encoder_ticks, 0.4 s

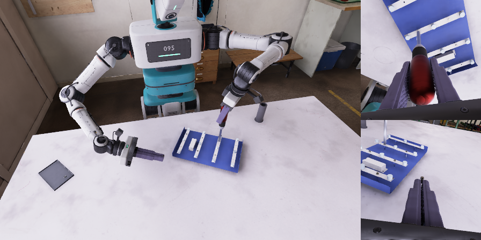R joints 36 53 -60 89 -39 43 -98, 484 -105 80, 22 93 -31, 98 -21 6, 2. L joints 97 51 -94 104 -69 88 99, 403 187 190, -20 -20 -96, 72 -69 0, 34. Torso joints 343. Base. Camera 1037 -87 801, -73 10 -68, 17 98 -4
2460,2655,1361,3063,1605,2533,932,2,3157,2626,976,3237,1264,3047,3176,34,343,0,0,2048

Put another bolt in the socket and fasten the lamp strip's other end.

2437,2605,1363,3053,1662,2496,905,0,3154,2626,972,3240,1252,3041,3178,25,343,0,0,2048
